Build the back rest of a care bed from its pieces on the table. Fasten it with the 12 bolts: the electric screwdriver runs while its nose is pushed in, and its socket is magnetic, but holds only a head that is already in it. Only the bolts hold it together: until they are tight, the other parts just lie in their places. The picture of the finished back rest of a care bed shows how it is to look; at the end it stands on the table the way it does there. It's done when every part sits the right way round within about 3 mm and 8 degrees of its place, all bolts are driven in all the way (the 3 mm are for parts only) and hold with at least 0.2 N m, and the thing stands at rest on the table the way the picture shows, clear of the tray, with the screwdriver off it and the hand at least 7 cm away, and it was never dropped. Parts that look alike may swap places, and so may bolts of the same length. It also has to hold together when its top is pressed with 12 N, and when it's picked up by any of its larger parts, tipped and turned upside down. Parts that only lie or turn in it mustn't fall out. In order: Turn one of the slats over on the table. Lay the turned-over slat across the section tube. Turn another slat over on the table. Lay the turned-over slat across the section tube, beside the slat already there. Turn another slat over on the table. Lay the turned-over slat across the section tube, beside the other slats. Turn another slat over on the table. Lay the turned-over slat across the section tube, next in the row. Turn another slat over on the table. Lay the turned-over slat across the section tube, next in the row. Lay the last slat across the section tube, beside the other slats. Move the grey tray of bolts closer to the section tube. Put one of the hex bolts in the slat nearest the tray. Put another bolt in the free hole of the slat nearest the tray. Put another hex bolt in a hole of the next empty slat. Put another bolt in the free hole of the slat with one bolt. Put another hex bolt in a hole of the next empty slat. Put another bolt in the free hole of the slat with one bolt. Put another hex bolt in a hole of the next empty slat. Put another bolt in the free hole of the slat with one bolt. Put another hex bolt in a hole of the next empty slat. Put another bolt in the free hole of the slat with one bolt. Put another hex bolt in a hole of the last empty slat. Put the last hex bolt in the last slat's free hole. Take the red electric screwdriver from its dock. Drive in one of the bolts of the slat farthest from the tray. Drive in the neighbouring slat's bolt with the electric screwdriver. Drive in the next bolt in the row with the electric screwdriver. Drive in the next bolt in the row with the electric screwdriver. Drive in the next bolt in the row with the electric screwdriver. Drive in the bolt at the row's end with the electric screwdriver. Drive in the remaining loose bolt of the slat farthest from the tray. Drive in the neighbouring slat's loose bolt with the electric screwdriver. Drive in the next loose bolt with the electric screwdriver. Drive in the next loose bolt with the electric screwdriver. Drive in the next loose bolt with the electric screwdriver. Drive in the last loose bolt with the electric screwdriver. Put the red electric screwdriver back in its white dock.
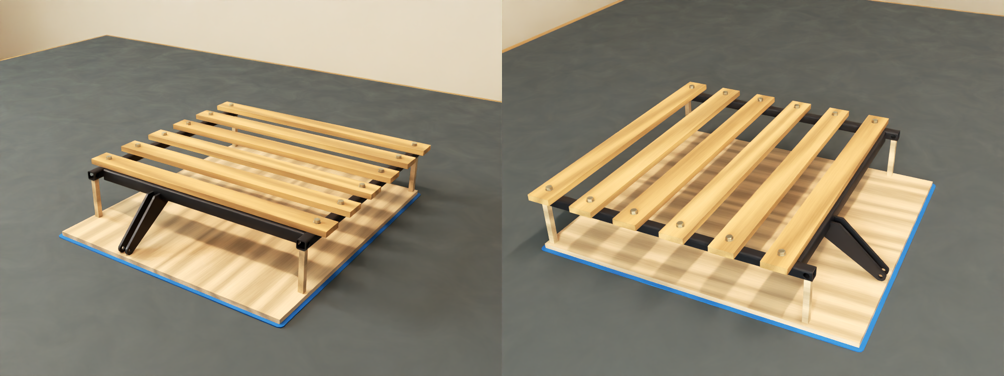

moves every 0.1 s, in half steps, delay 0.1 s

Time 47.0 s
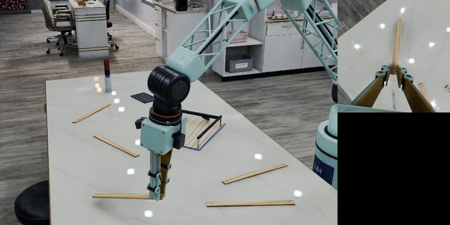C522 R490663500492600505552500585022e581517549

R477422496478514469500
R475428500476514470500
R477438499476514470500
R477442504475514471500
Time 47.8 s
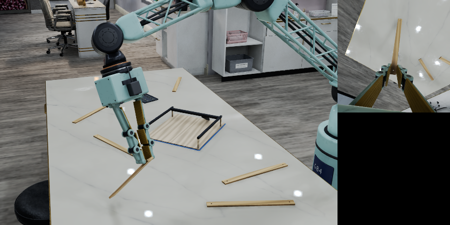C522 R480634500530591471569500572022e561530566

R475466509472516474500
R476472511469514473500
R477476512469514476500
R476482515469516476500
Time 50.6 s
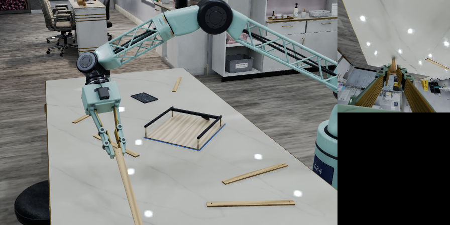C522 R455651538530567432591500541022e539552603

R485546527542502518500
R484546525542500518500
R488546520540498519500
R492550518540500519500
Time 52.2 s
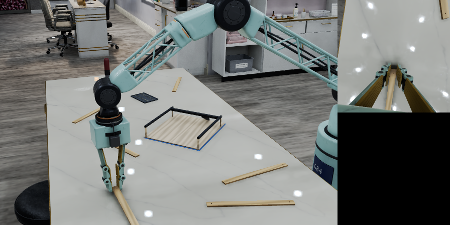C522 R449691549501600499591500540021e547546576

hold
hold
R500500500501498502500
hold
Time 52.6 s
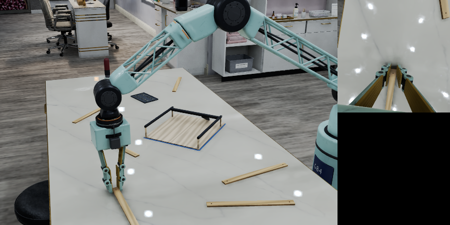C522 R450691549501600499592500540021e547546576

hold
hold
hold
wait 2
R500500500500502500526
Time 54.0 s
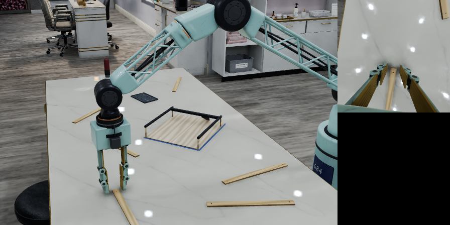C522 R450691549500600499591500541048e547545576

R508464477
R519454460
R528456439
R533462423
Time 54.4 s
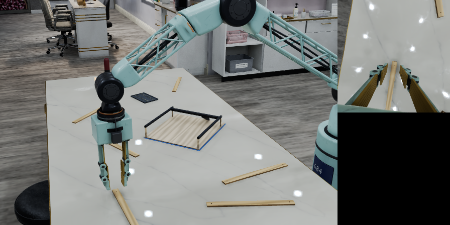C522 R452683542499600499591501540048e550541574

R535474419
R537484418
R536496416
R531506431
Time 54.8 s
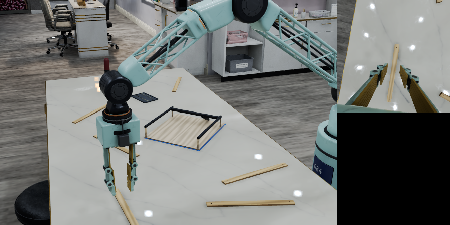C522 R460677524499600500591501540048e556537564

R522512454
R513508477
R505504493
hold
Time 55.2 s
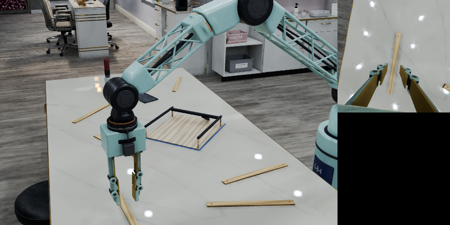C522 R464679515499600500591500541048e559538557

R500500500
hold
hold
hold
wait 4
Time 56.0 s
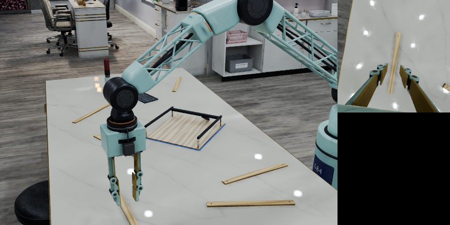C522 R464679515500600499591500541048e559538557

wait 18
R500502500500500500490
R500510500
R501520502
R501534502
R500544500
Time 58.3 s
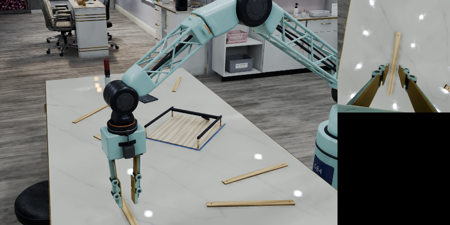C522 R465682515500600500591500541038e558539557

R500544500
R499532503
R499518503
R498512501
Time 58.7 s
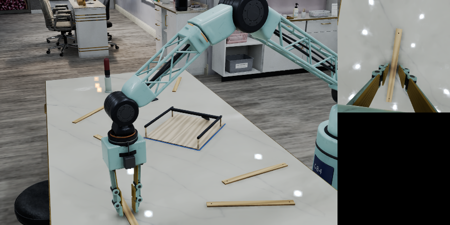C522 R465691515500600500591500541038e555543556

hold
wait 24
R500502500500500500472
hold
hold
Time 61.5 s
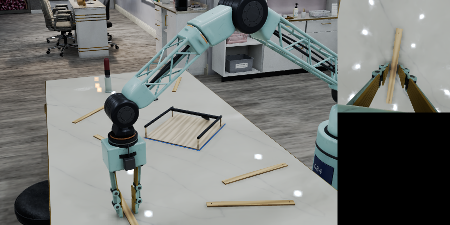C522 R464692515500600500591500541038e555543556

hold
hold
hold
R500498500
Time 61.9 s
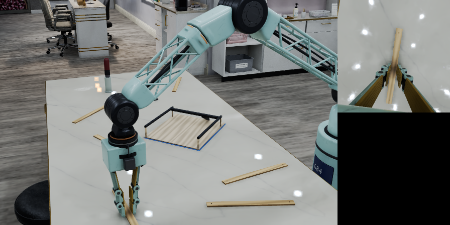C522 R464692515500600500591500541021e555544556

R501492502
R503484505
R505470518500498500500
R512460534500496500500
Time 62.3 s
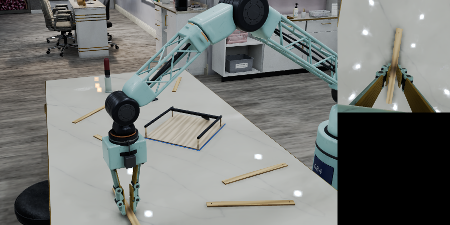C522 R465689516500600500591500541021e556542557

R520456557499494498500
R526462577501492497500
R530466588501490497500
R532470592501490497500
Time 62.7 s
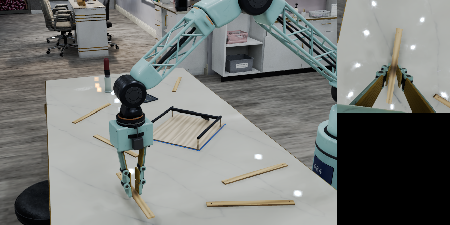C522 R470681530499600499589502546021e561531565

R531472595503490496500
R531474595503490496500
R530476596504490498500
R532478596504490498500
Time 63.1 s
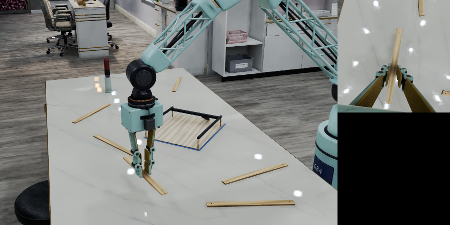C522 R477675551499600498585502553021e567519577

R533480594503490496500
R537482592503490496500
R536482590505490497500
R532480587504490498500
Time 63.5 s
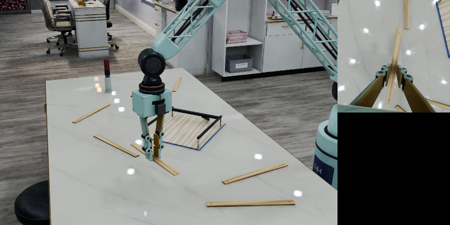C522 R485670572499600498580502559021e573510590

R533480589503490496500
R533482594503492496500
R531482595504492498500
R529484594504490498500
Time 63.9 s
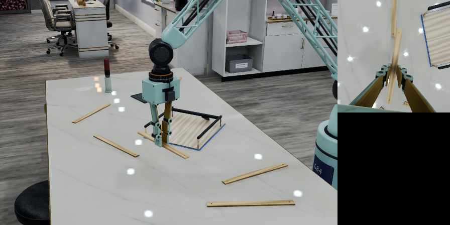C522 R492666592499600498576502565021e579503601

R529486594504490498500
R529490594504490498500
R532490596504490498500
R533492598504490498500
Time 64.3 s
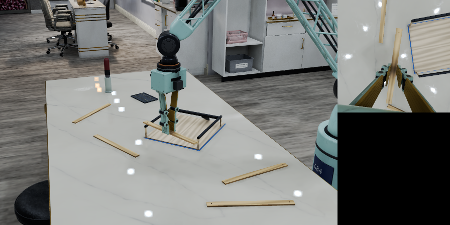C522 R499663612499600498571502571021e585498612

R533492594504490498500
R530496588504490498500
R531500590504490498500
R530500593504490498500
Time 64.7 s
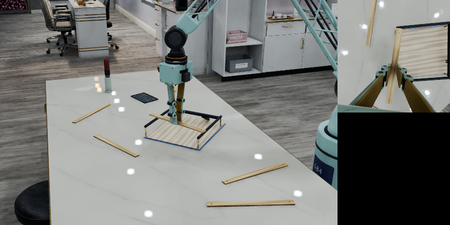C522 R506662633499600498565502576021e590495623

R528500597504492498500
R528500597504492498500
R531502597504490498500
R532504596504490498500
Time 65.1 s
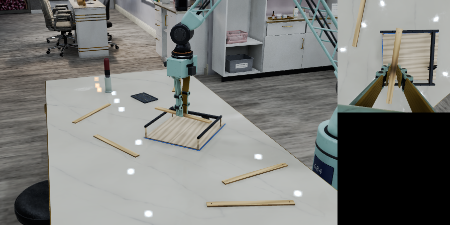C522 R513662654500600498559502581021e593493634

R533504598504490498500
R535504597504490500500
R532508596504490500500
R529514591504492498500
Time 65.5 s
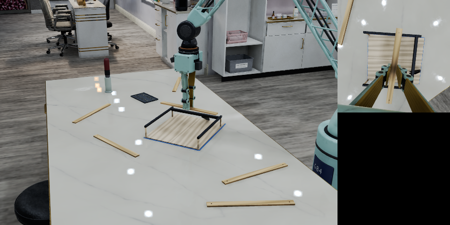C522 R521663675499600498552502585021e597493645

R527524583504492498500
R524528569504492500500
R514526542
R506518519
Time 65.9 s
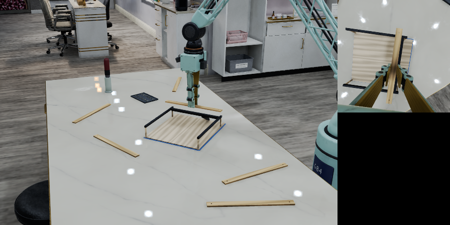C522 R527668692500600498547502588021e598496656

R499510507504500498500
hold
hold
hold
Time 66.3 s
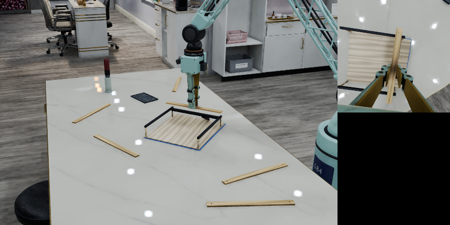C522 R527670694501600500547500588021e597497657

R500500500
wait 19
R500502500
R500508500
R503518501
R503526501
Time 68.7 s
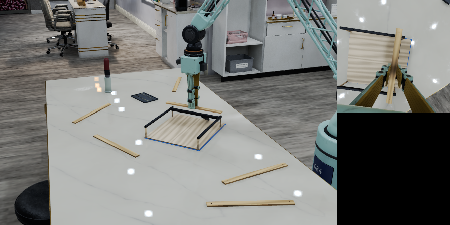C522 R527670694500600500547500588021e596497657

R504526498
R504520498
R503512501
R499506503
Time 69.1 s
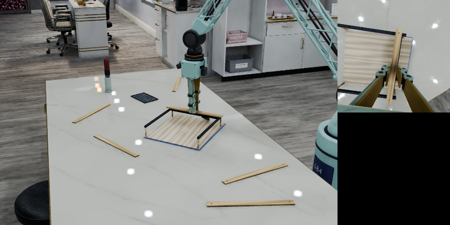C522 R528676693500600500547500588021e594500659

R499504503
R498506501
hold
hold
hold
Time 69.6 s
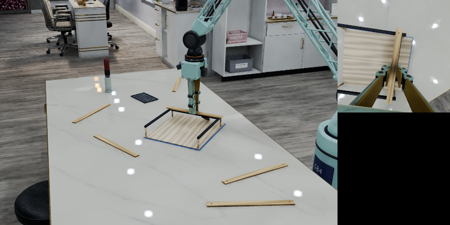C522 R528676694500600500547500588021e593500659

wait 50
R500506500500500500515
R500506500500500500511
hold
hold
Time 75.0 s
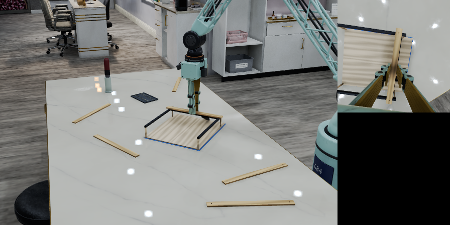C522 R528677694500600500547500588031e593500659

hold
R500494500
R500486500
R500474500500506500500
